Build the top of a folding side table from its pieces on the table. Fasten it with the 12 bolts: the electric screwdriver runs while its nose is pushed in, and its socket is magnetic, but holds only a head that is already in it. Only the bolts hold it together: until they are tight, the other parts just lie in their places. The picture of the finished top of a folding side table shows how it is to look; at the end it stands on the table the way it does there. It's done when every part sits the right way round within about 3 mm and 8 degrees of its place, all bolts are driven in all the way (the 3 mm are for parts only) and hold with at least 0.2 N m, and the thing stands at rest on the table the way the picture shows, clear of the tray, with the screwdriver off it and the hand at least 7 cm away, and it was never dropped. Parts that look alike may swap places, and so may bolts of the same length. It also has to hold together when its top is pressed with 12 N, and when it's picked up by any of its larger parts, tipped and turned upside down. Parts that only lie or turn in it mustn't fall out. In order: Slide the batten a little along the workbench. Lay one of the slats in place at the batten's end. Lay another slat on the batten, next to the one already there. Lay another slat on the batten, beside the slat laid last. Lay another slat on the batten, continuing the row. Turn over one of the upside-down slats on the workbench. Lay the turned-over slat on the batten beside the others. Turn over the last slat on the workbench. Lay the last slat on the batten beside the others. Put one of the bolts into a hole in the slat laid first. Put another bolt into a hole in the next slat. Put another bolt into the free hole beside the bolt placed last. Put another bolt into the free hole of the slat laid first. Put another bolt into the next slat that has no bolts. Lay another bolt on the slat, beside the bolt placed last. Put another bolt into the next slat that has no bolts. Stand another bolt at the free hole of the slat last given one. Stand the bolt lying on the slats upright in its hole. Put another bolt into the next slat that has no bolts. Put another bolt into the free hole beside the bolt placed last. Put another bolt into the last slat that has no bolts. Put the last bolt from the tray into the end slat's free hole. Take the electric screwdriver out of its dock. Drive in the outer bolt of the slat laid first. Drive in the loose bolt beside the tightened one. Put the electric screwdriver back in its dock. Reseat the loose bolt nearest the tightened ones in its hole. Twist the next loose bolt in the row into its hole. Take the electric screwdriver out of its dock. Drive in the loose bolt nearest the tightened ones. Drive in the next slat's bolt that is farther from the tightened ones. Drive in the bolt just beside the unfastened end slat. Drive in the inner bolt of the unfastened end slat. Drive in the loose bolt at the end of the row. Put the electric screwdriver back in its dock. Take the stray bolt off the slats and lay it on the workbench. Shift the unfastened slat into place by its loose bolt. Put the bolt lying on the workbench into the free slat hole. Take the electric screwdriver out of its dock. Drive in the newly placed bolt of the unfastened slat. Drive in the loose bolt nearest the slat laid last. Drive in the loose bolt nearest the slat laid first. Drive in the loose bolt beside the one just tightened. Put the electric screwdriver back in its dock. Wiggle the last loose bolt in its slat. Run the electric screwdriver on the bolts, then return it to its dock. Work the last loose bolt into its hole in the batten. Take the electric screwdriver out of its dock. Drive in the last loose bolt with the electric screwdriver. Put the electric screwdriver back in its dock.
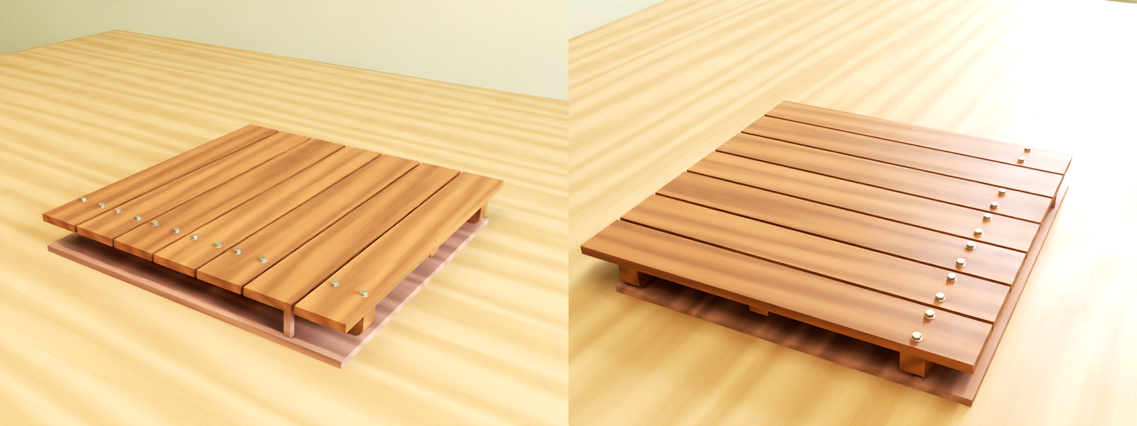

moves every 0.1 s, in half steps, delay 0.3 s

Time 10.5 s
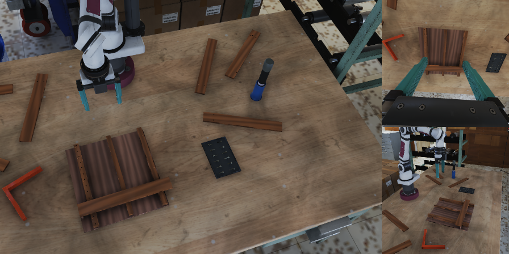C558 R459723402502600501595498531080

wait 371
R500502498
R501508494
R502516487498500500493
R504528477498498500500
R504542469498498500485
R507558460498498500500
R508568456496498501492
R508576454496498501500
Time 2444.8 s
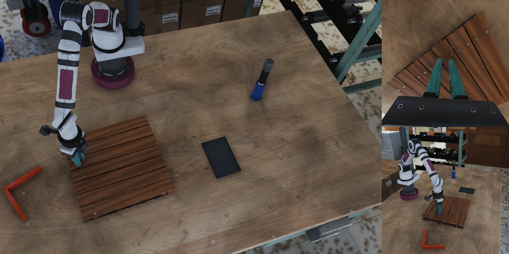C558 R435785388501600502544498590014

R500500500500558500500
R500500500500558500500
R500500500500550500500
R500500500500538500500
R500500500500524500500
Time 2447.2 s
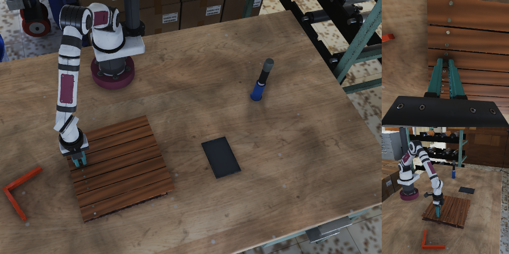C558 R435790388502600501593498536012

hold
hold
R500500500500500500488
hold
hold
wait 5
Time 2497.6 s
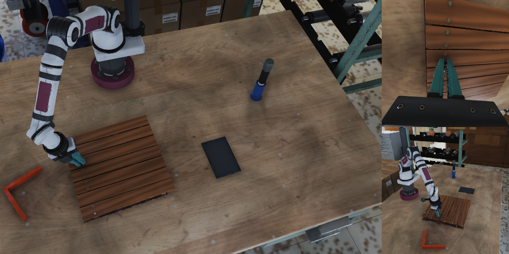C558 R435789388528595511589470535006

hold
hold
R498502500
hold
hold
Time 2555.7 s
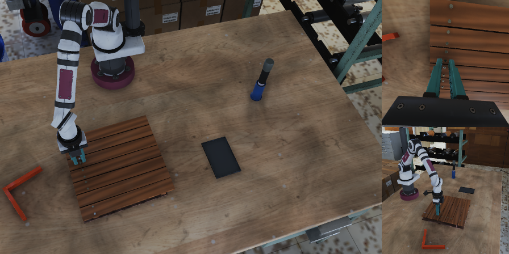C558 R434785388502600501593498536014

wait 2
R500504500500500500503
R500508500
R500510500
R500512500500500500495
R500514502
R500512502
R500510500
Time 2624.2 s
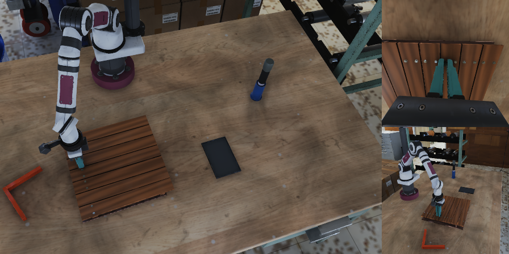C558 R435790388500600502471498596014

hold
hold
hold
hold
hold
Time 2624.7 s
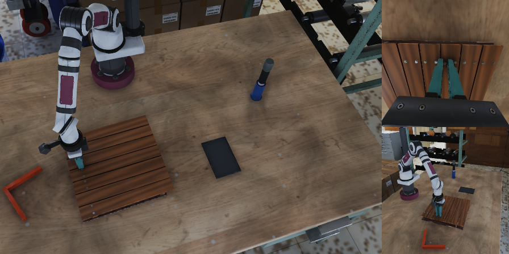C558 R435790388499600502471498596010

hold
hold
hold
hold
hold
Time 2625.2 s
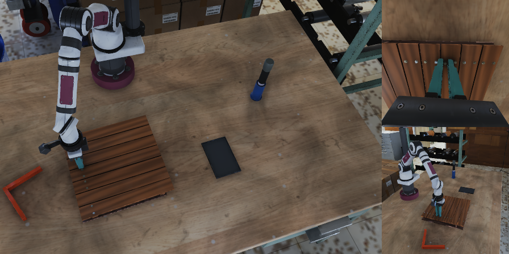C558 R435790388499600502471498596010

R500500500
hold
hold
hold
hold
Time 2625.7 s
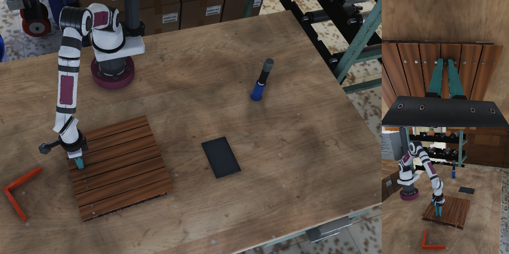C558 R435790388499600502471498596010

hold
hold
hold
hold
hold
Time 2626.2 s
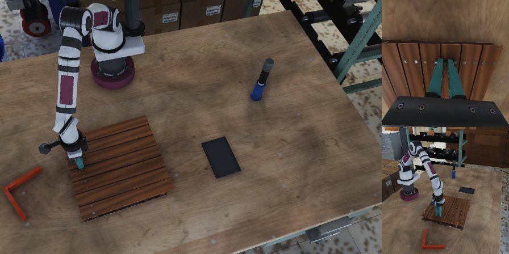C558 R435790388499600502471498596010

hold
hold
hold
hold
hold
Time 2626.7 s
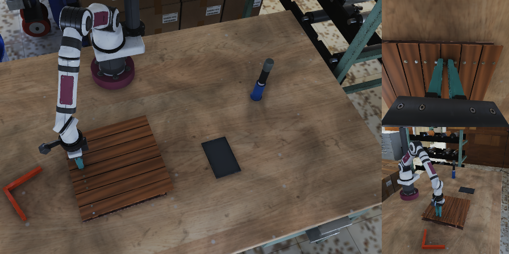C558 R435790388499600502471498596010

hold
hold
hold
hold
hold
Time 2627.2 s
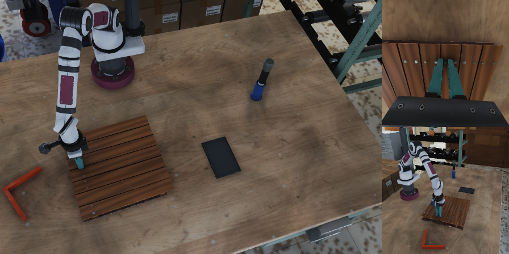C558 R435790388499600502471498596010

hold
hold
hold
hold
hold
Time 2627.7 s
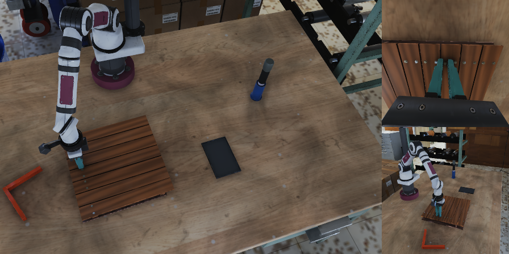C558 R435790388499600502471498596010

hold
hold
hold
hold
hold
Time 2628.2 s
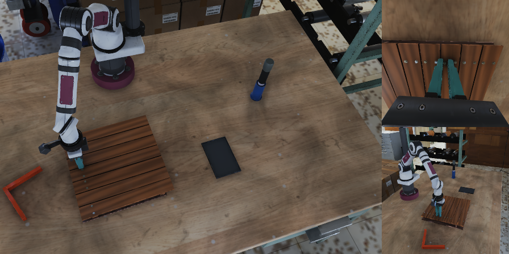C558 R435790388499600502471498596010

hold
hold
hold
hold
hold
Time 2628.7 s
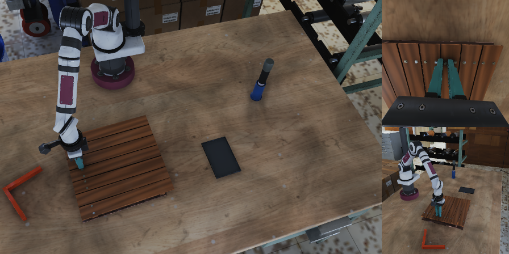C558 R435790388499600502471498596010

hold
R500498500
hold
hold
hold
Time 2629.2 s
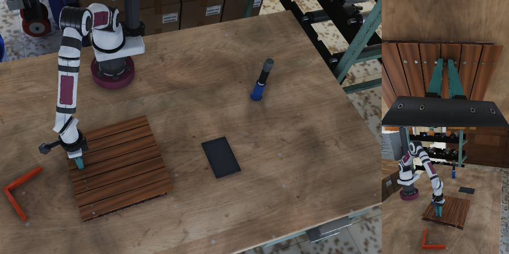C558 R435790388499600502471498596010

hold
R500496498
R500492498500500500504
R500486500
R500482502500500500506
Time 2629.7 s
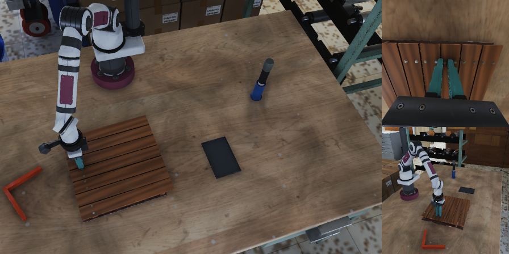C558 R435790388499600502471498596010

R500482500
R500488500
hold
hold
hold
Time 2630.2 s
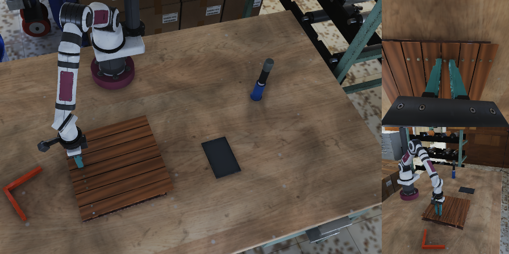C558 R435786388499600502471498596016

hold
hold
hold
hold
hold
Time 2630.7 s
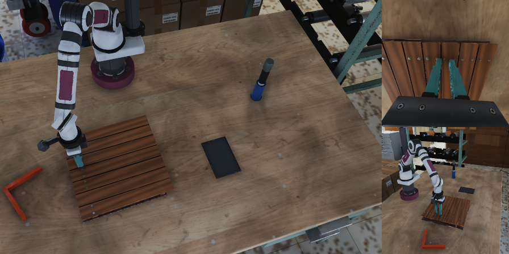C558 R435786388499600502471498596016

hold
hold
hold
hold
hold
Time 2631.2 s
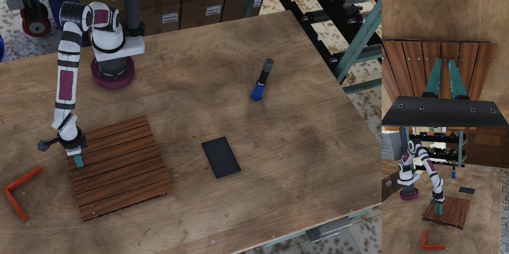C558 R435786388499600502471498596016

hold
hold
hold
hold
hold
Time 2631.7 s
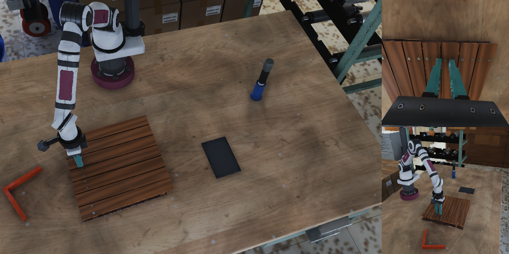C558 R435786388499600502471498596016

hold
hold
hold
hold
hold
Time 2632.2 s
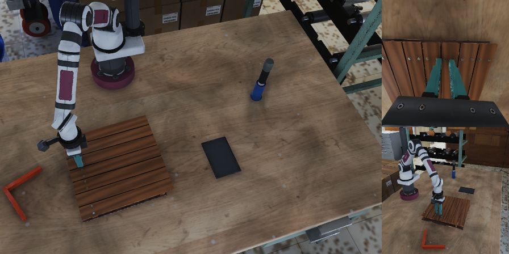C558 R435786388499600502471498596016

hold
hold
hold
hold
hold
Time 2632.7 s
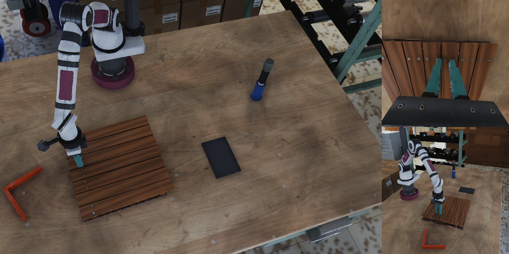C558 R435786388499600502471498596016

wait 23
R500498500
R500492500
R504488499500500498500
R512484498500504498500
R524482496501512496503
R542482496503520493500
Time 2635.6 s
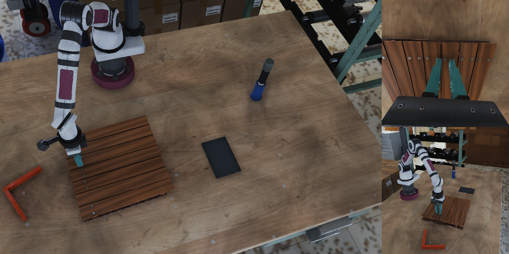C558 R435784388500600502471498596016

R562486497506528489508
R583490497508536486500
R597496499511542484505
R608498503515546483500
R613498508517548483505
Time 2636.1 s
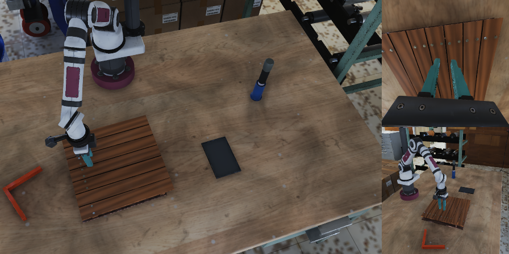C558 R449780387508600505492496600024

R614498510520548484500
R614496514521546484505
R613494520523544484500
R612494524526544485505
R611492527528544489500
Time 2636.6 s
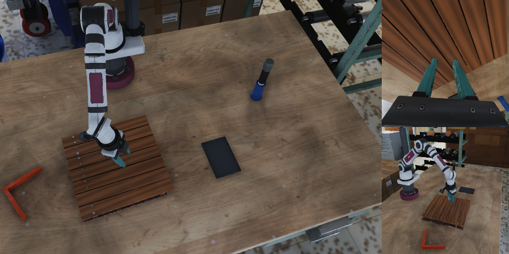C558 R479779389524596515533478592039

R610490533531542490505
R608488535531540490500
R607490540533538492505
R606488546537538493500
R603488551540536495504
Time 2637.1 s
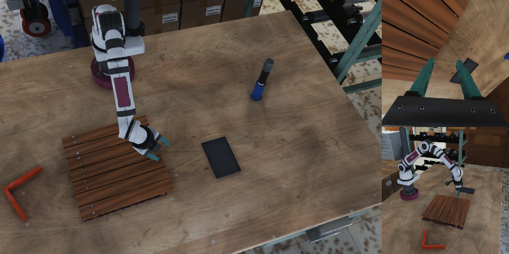C558 R508777398540588526562453563049

R601486553540536497500
R599482555542534498504
R594482558545532500500
R593480563545530502500
R591480567548530506500
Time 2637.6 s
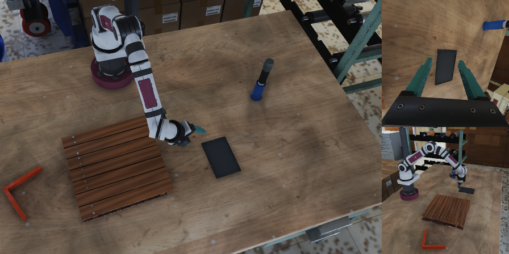C558 R536773412552575541576438520062

R588480569550528507500
R584478572552526509500
R583476574553524511504
R577476578553522515500
R573474578554520517500
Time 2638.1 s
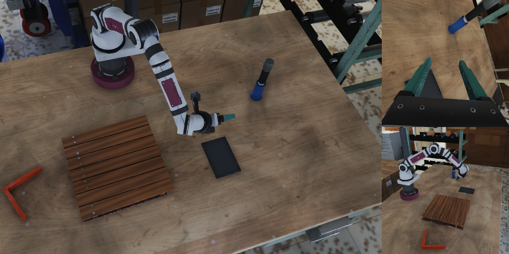C558 R559768430559558556580446472062

R569476579552516517497
R565478578550514517500
R556484573541510515500
R546490563533508512500
R536496550524506508500
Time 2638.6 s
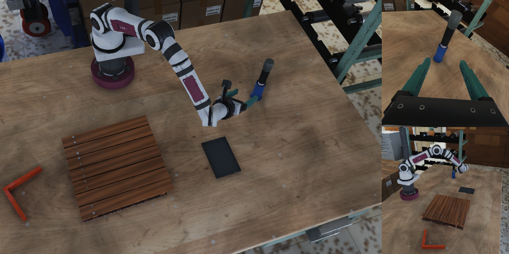C558 R578761452561539569579482441064

R527500536515502505500
R518504523
R510506512
R505502505
R500500502
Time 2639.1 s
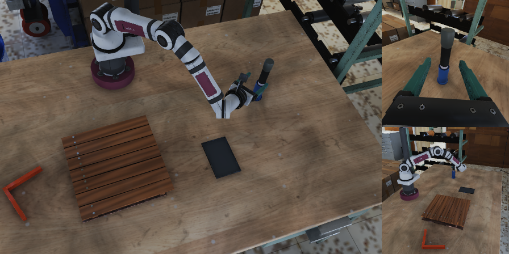C558 R587760465560530574578500437063

hold
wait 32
R500500500500500500496
R505502505
R513506514500500500488
R521510525
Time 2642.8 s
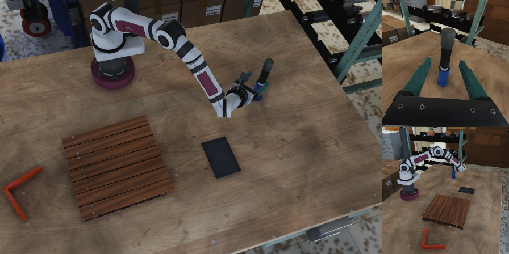C558 R588761465560530574577500437063

R526514534
R529514537
R528514533
R523512528
R518508521500502500503
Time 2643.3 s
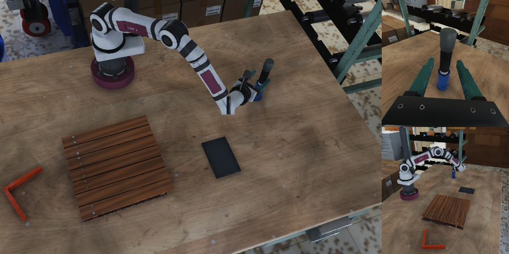C558 R592763472560530574578500437051

R513508516
R508506509
R505502505500500500496
hold
R500500500
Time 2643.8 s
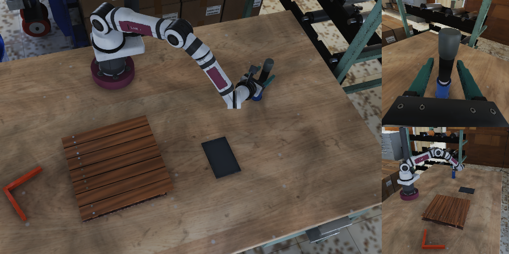C558 R598766478561530574577500436054

R500500500500500500460
R500500500
hold
hold
R500500500500500500461
hold
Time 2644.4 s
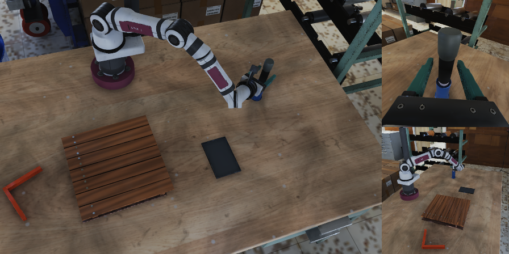C558 R598766478560530574577500437046

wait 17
R500498500
R500492500
R500482500
R500468498
R502454498
R502442500
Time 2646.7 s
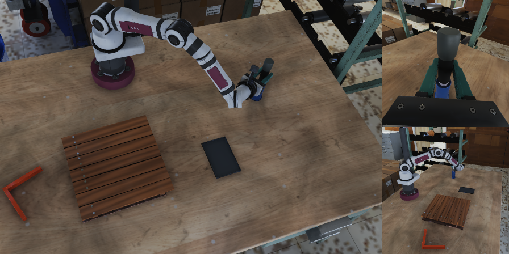C558 R598765478561530574577500436029

R500436502
R500434502
R500434498
R496438489500502498500
R491444475500506498500
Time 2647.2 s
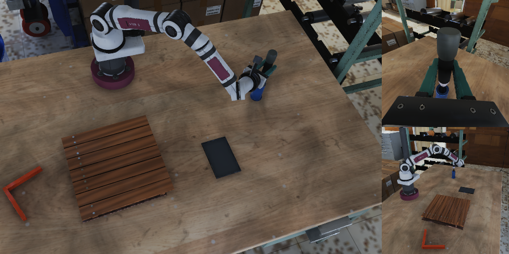C558 R598751478561531573577500436029

R486456458500508500500
R481470438502512500500
R472480422502516500500
R462490411500518500500
R456496404500520500500
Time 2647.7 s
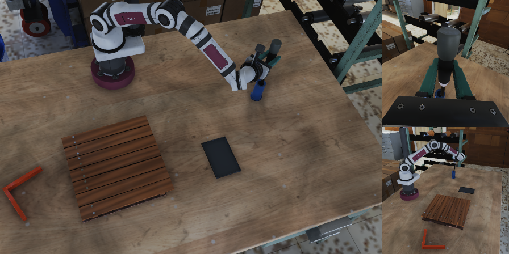C558 R596737471564531570574500433029

R452498403500522500500
R446500404500522500500
R441500407498522500500
R437502410498522500500
R433502411500522500500
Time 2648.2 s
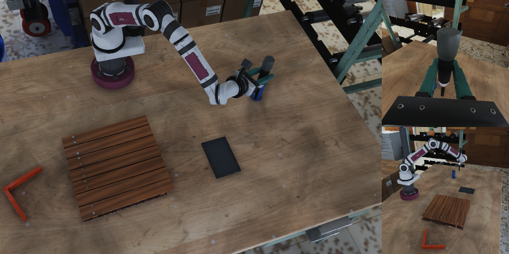C558 R585735446576530557560500420029

R429500413500522502500
R428500417500522502500
R427500422500522500500
R423502424500524500500
R420502429500524500500
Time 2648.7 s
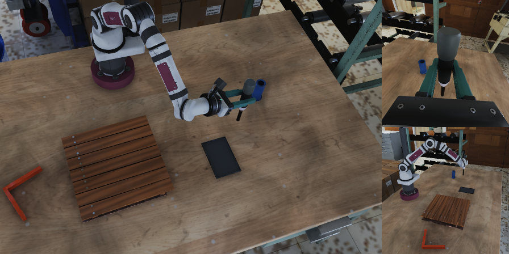C558 R567735422587530540542500409029

R416502430500522500500
R411504435500522502500
R406504440500524502500
R405504446500524500500
R404506450498524500500
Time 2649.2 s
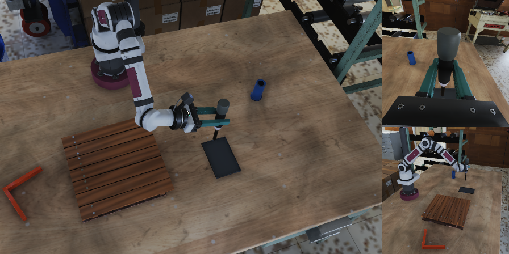C558 R545735402593530521522500402029

R402508455500524500500
R399508459500524502500
R398508464500524502500
R397508468500526500500
R393508473500526500500
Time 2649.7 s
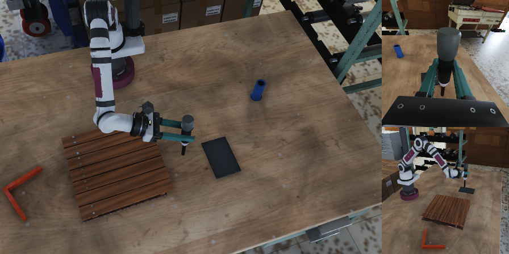C558 R519737388596530499499500400029

R392508477500524500500
R391510481500524502500
R390510487500526502500
R391510495500526500500
R392510501500526500500
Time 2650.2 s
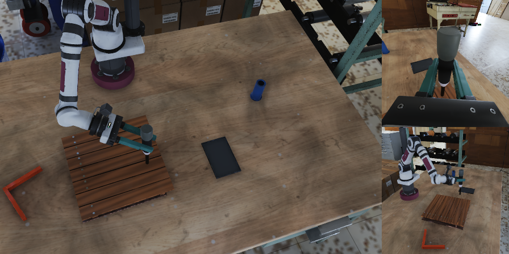C558 R490739379593530477476500403029

R391510505500526500500
R392512511500526502500
R399516516502526502500
R410520518500524500500
R428526517500520500500
